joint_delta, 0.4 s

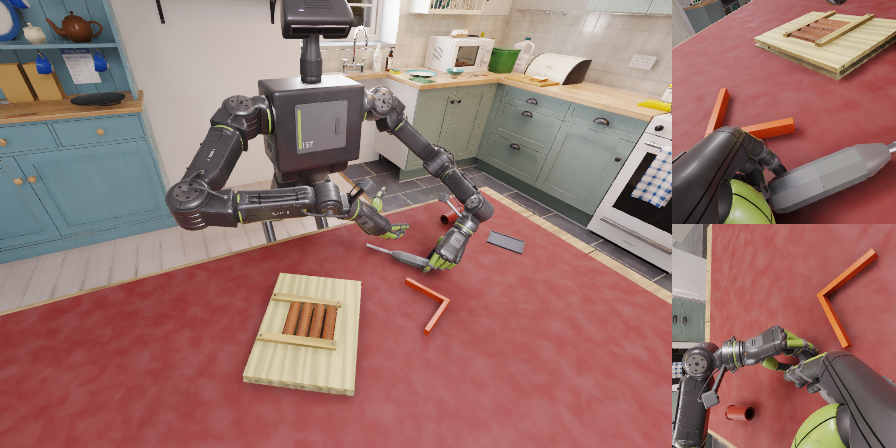R joints 68 36 -83 112 91 -34 103, 377 94 221, -45 89 -11, 66 25 -71, 96, tips 16 -12 123, 21 104 125, 4 106 126, -13 107 121, -28 104 102. L joints 24 46 -30 88 90 -71 -32, 426 220 19, -31 -26 -91, -62 78 -1, 32, tips 15 -15 124, 15 -79 125, 6 -43 73, -10 -41 64, -22 -40 58. Torso joints 404. Base. Camera 946 -368 681, -72 37 -58, 43 90 3

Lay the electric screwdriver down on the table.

R500500500500499500501500t500500500i500501500m500500500l500500500 L507506503508504492510502t500501500i500499500m500500501r500500502l500500501 B500500500
